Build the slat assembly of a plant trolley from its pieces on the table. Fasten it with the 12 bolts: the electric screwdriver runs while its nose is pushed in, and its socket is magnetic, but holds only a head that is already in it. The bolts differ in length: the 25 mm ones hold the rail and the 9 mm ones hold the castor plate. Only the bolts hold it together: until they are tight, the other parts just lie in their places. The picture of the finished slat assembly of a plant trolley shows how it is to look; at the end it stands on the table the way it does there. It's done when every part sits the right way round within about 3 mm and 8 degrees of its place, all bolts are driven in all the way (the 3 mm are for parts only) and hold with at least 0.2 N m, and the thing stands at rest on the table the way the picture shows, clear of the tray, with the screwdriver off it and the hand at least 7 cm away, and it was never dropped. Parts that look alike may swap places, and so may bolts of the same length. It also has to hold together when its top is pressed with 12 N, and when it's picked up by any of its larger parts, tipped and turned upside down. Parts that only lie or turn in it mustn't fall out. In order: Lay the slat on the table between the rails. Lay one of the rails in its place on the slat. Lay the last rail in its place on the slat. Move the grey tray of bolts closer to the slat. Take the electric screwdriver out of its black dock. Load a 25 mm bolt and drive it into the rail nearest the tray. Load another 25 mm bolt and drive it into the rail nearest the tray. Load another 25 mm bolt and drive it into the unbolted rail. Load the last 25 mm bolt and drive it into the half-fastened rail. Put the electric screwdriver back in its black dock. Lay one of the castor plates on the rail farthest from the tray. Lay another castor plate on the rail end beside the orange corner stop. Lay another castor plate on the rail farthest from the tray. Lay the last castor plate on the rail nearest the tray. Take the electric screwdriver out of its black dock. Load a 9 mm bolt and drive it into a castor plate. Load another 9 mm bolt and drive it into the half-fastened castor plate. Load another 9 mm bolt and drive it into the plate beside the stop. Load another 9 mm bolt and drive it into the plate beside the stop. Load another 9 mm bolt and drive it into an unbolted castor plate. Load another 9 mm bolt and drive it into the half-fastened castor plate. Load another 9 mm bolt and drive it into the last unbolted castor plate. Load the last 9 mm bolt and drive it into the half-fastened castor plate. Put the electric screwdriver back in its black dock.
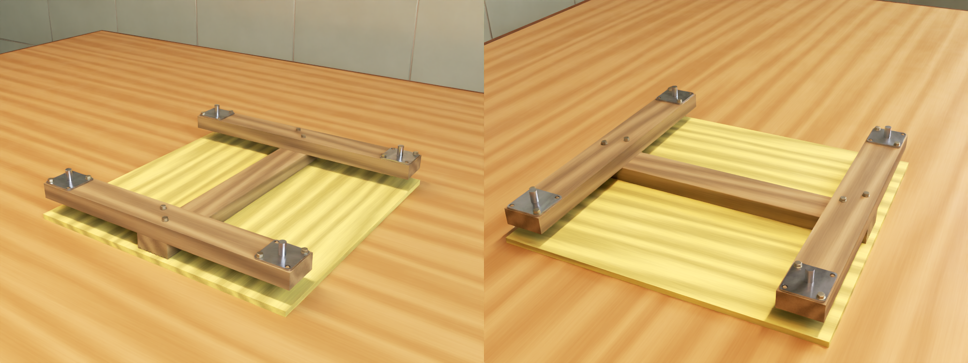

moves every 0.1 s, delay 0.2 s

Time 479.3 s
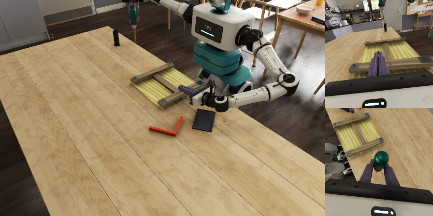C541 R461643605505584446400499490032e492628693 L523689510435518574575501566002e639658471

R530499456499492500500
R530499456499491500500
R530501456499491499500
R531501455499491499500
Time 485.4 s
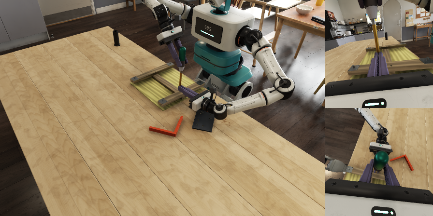C541 R526654508541579454427499432032e483606613 L523690511435502576576500565002e638664472

R501497501
R500494501
R500490501
R500486501
R500488501
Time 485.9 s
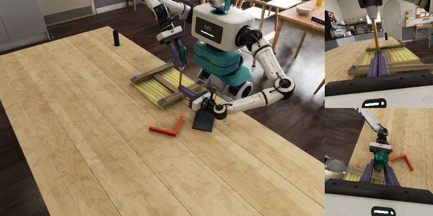C541 R526654508541579454427499432032e483606613 L523689511435502576576500565002e637664472

R499495500
hold
R499500501
hold
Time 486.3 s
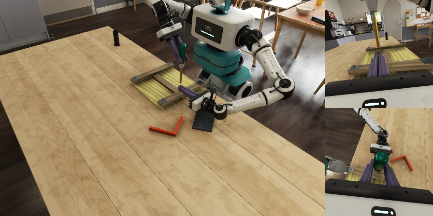C541 R526650509542579455427500432032e484605613 L523690511434502575575500566002e638664472

R500499500
hold
hold
hold
hold
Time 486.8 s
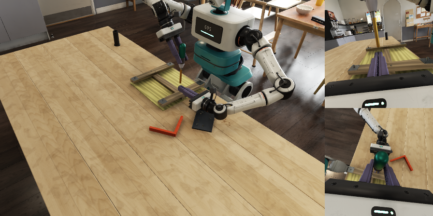C541 R526650509542579455427500432032e484605613 L523690511434502575575500566002e638664472

R500500500
R499504500
R498508500
R498505500
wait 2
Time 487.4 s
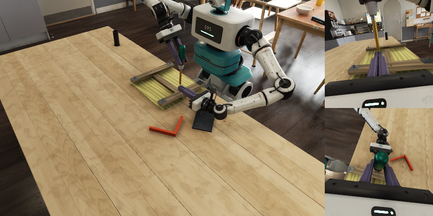C541 R526653509542579455427500432032e483606613 L523690511434502575575500566002e638664472

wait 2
R500500500
R501501499
R501503498
R500504499
R499504500
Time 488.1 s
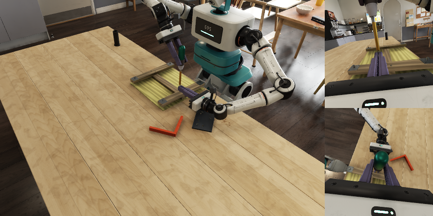C541 R526653508542579455427500432032e483606612 L523690511434502575575500566002e638664472

R499505501
R500505501
R500504501
R499504501
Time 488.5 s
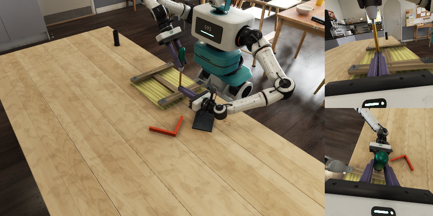C541 R526655508542578454427500432032e483607613 L523690511434503575575500566002e638664472

R499505501
hold
R500505501
hold
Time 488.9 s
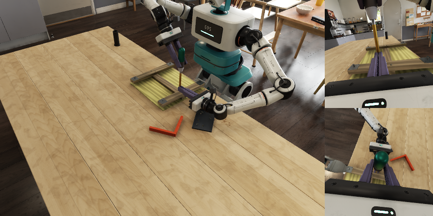C541 R526656508542578454427500432032e482608613 L523690511434503575575500566002e638664472

hold
R500504500501500501500
hold
hold
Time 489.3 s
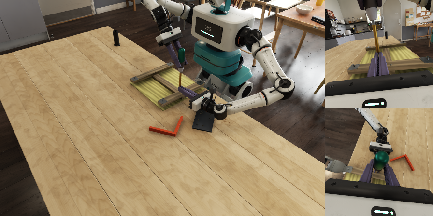C541 R526656508542578454427500432032e482608613 L523690511434503575575500566003e638664472

hold
hold
hold
R500503500
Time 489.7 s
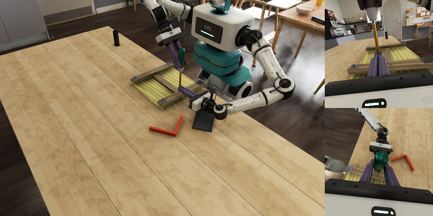C541 R526656508542578454427500432032e483607613 L523690511434503575575500566003e638664472

R500501500
R500499500
R501498500
R501499500
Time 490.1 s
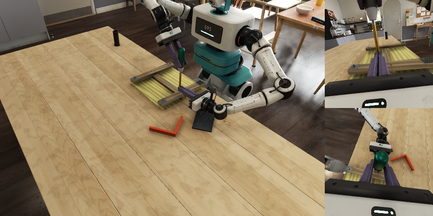C541 R526655508542578455427500432032e483607612 L523690511434503575575500566002e638664472

hold
hold
hold
hold
R500500500
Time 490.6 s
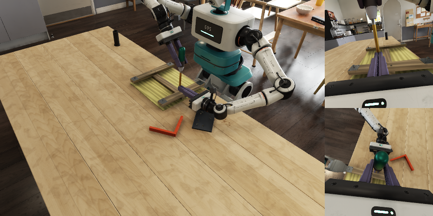C541 R526655508542579455427500432032e483607612 L523690511434503575575500566002e638664472

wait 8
L500500500500500500514
L500500500500500500511
hold
hold
hold
hold
L501500500
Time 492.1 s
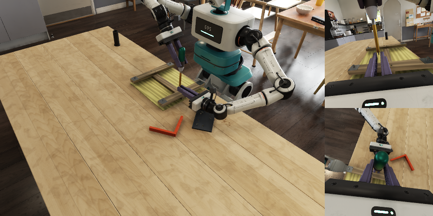C541 R526655508542579455427500432032e483607612 L523690511434503575575500566013e637664472

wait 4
R500499500
R500499501 L501500499
R500499505500499500500 L502501497500500499500
R503499512500497500500 L505502494500500495500
R510500521500493501500 L508502492501499488500
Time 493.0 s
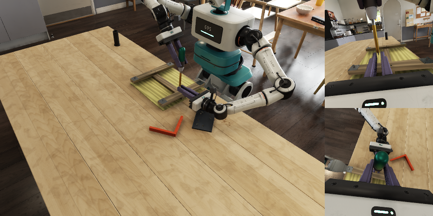C541 R526655508542579455427500432032e483607612 L523690510434503575576500566013e638664472

R519502528501490501500 L512503490501498481500
R527505532501487500500 L515505488501496474500
R532506533501485500500 L516507488501495470500
R535507533501485500500 L517508489501493468500
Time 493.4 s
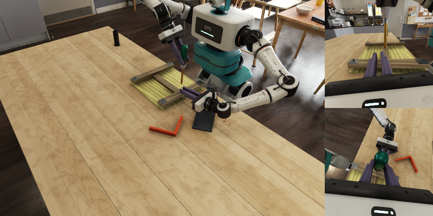C541 R532656518546580461436499423032e481607618 L528691506435517574572482567013e643656471

R536507532500485500500 L518509489501490467495
R536507531500485499500 L519509489500488468500
R532508528500486499500 L520508489500486469500
R526510523500488499500 L520507488499484469500
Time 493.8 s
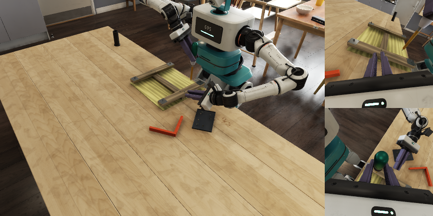C541 R546659531553580471452499412032e480608619 L534694502440543567550455574013e647649471

R519510516500491499500 L520507488498483470500
R510507508500495499500 L520507488497481472500
R504504502 L520507488496479473500
L520507489495478474500e494491497
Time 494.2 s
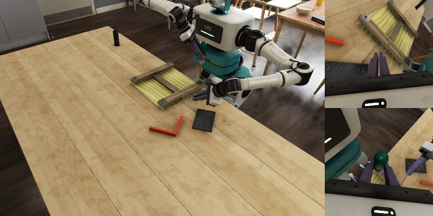C541 R558663541558579481469499405032e479610618 L543698496452570553507443582006e649644472

R500500500 L520507489494477475500
L520506488492476477500
L520506488491475479500
L520506488489474480500
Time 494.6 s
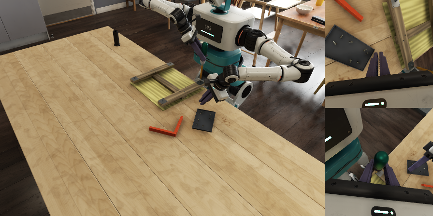C541 R559664542558579482470500404032e479611617 L552701491469589533459456580006e648641471

L519506490489476482500
L515507492490479486500
L511507494492484490500
L507506496495490494500
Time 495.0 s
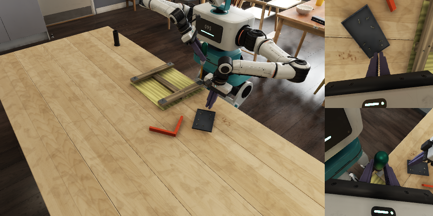C541 R559664542558579482470500405032e479611617 L561704485491599507420489558006e641639469

L504504498497495497500
hold
hold
hold
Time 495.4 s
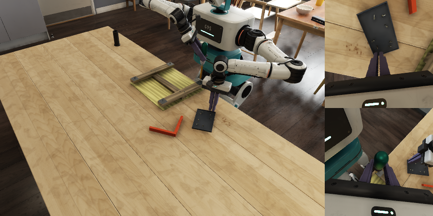C541 R559664542558579481470500405032e479611617 L564706483499600499412499547006e638639468

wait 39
R500500500 L500501499
R499502500 L498504495500499499500e497497499
R499504501e499506500 L497506493
R499504501 L497507494e497500499
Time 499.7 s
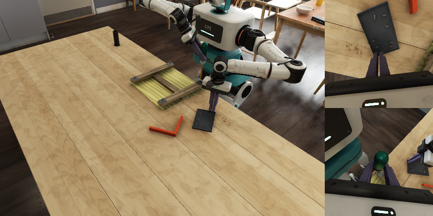C541 R559665542558579482470500405032e479611617 L564707483499600500412500547006e638639468

R499503500 L498507496500499500500
R500502500 L499506498
R500503500 L500506500
R499501500 L499502499
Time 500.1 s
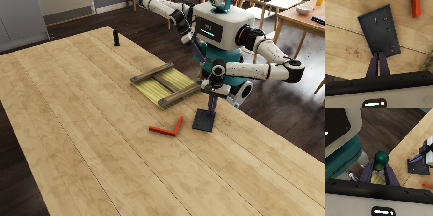C541 R558667542558579481470500405032e478612617 L563710481500600500411500546006e637639468

L499500498
R500499500 L499501498
R501499499 L499501499500500500494
R502499500
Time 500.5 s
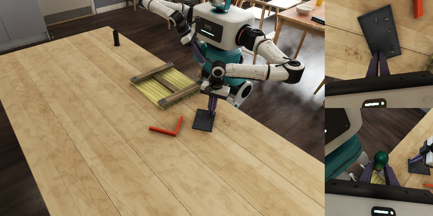C541 R558667542558579481470500405032e478612617 L563711480500600500411500546006e637639468

R502500502
R500500502
R499500502
R499500501501499499500
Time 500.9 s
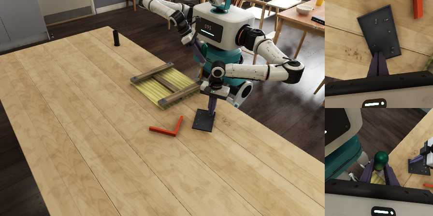C541 R559667542558579481470499405032e478612617 L562711480500600500411500546002e636640468

R499500501
R499499500
R500499499
hold
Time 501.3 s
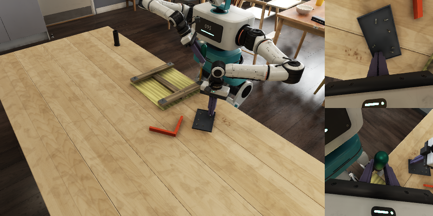C541 R558667542559579482471499404032e478613618 L562711480500600500411500546002e636640468

R501499501
hold
hold
hold
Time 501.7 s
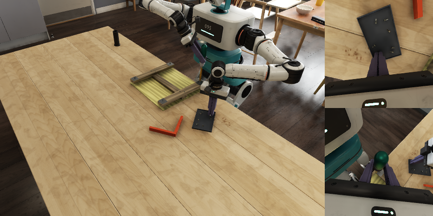C541 R558667542559579482471500404032e478612617 L562711480500600500411500546002e636640468

hold
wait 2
R500500500 L500500500
R500501500 L500498500501501501500
R499503500 L499495501502504502500
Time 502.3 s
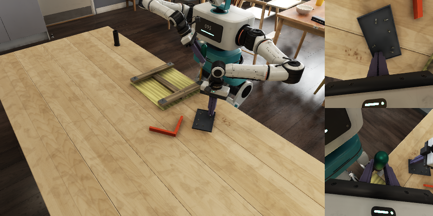C541 R558667542559579482471500404032e478612617 L562711480500600500411500546002e636640468

R499504501 L495490504504508504500
R499506501 L491488507506514508500
R499507501 L487487509509520512500
R499507500 L483487512510524515500
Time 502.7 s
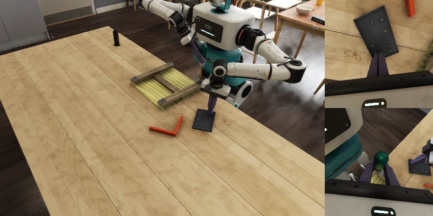C541 R558668542559579482471500404032e478613617 L561708481495600505416493554002e638639468

L481489512510525517500
R500506500 L480490513509525518500
R501506500 L479490514508525521500
R502507500 L480491515507525522500
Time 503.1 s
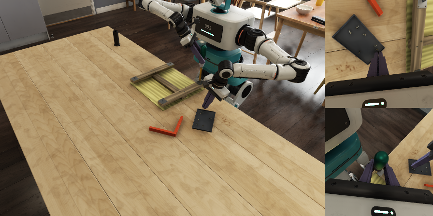C541 R558668542559579482471500404032e478613617 L552702487476593526450464579002e644640470

L480491513505524523500
R502506501 L480491513504522525500
L480490514503521527500
R501506502 L480491514502520527500
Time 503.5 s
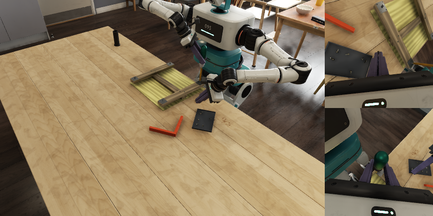C541 R558669542559579482471500404032e478613617 L544698493461581544491449585002e646642471

R500506503 L481491515501519528500
R499506503 L482491515500517529500
R499506502501500500500 L482491513499515530500
R499507501 L482492513499513531500
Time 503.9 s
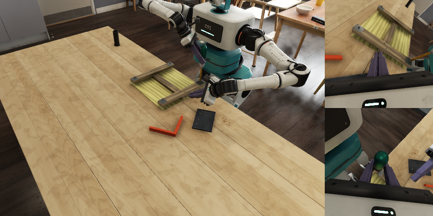C541 R558669542559578481471499404032e477613618 L535693501445556562543455578002e646647471

L482493514498511532500e492514499
R499507500 L483494513497509530500
R500506500 L485495512497507525500
L488498510498505519500
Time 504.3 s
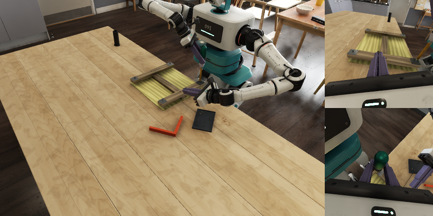C541 R558669542559578481471499404032e477614618 L527690507437530572571484569002e642653471

R500506501 L492500507499502512500
R500507502 L495502504500501506500
hold
hold
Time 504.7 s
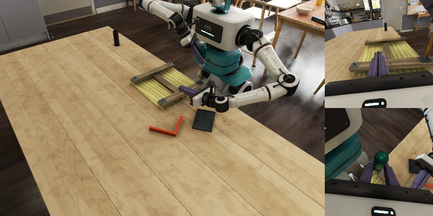C541 R558669542559578481471499404032e478614618 L523690510435518574575500566002e639659471

R500507500
hold
hold
R500507501
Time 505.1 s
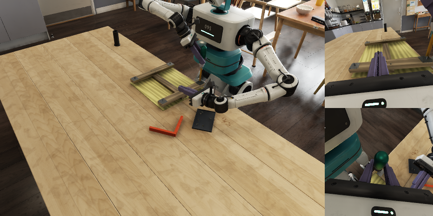C541 R558669542559578481471500404032e478614617 L523690510436518575576500565002e639659471

hold
hold
hold
R500507501
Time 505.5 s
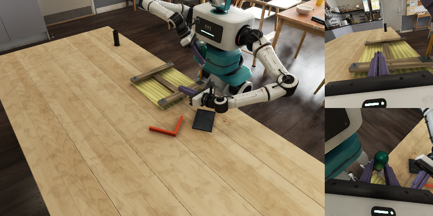C541 R558669542559578481471499404032e478614617 L523690510436518575576500565002e639659471

R500508501
hold
R500508501
R500509501
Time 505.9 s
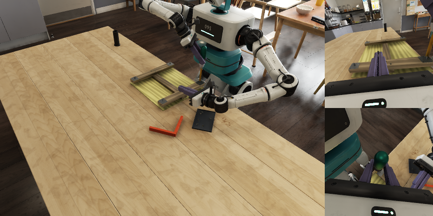C541 R558669542559578481471499404032e478614618 L523690510436518575576500565002e639659471

hold
hold
R501509501
hold
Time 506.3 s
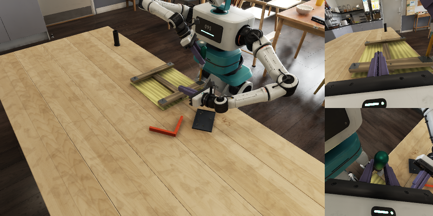C541 R558670542559578481471499404032e477614618 L523690510436518575576500565002e639659471

hold
R500510501
hold
R500509500
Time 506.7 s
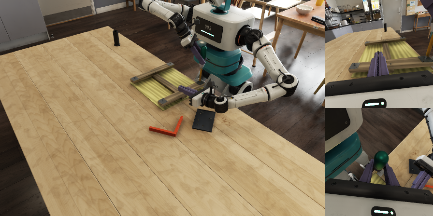C541 R558670542559578482472499404032e477614617 L523690510436518575576500565002e639659471

hold
hold
hold
hold
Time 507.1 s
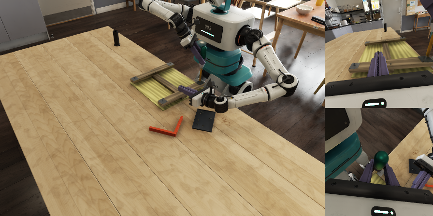C541 R558670542559578481471499404032e477614617 L523690510436518575576500565002e639659471

hold
hold
hold
hold
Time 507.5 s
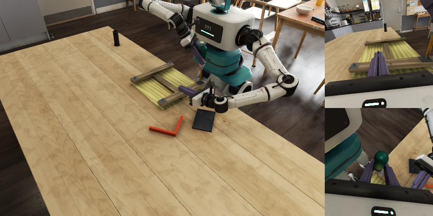C541 R558670542559578481471499404032e477614617 L523690510436518575576500565002e639659471

hold
hold
hold
R501507501501499501500
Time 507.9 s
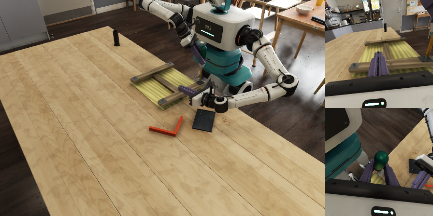C541 R558670542559578481471499404032e477614617 L523690510436518575576500565002e639659471

R501504501501498501500
R501501500501497501500
R501498500501497500500
R500498500500498500500
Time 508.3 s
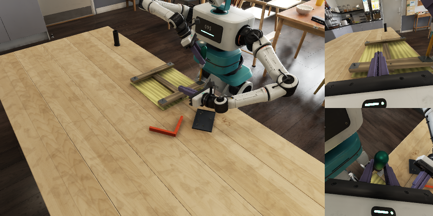C541 R558669542559579483473500404032e478614616 L523690510436518575576500565002e639659471

R500498500
R500496500
R500494500
R500495500 L500500500
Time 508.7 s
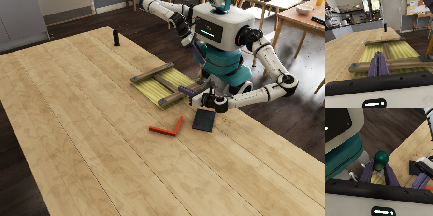C541 R559669542559579484475500403032e478614616 L523690510436518575576500565002e639659471

R499498500
hold
hold
hold
